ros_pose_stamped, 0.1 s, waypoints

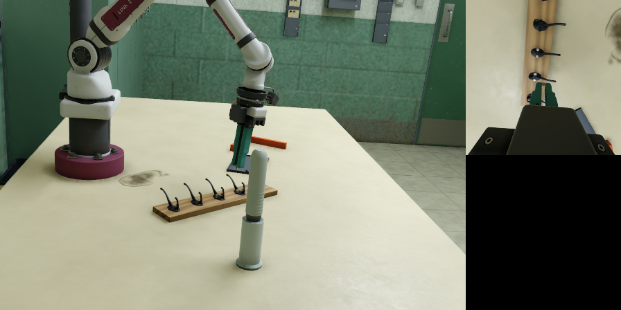R 364 -129 842, -11 -3 -99, -62 79 4, 6. Camera 238 -1351 1252, 9 95 -31, 99 -7 8
pose: {position: {x: 0.3639, y: -0.1293, z: 0.8423}, orientation: {x: 0.326, y: -0.944, z: -0.001, w: 0.056}}
gripper: {position: 0.0062}

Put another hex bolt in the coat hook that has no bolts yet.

pose: {position: {x: 0.3125, y: -0.1899, z: 0.8284}, orientation: {x: 0.309, y: -0.931, z: 0.059, w: 0.188}}
gripper: {position: 0.0002}
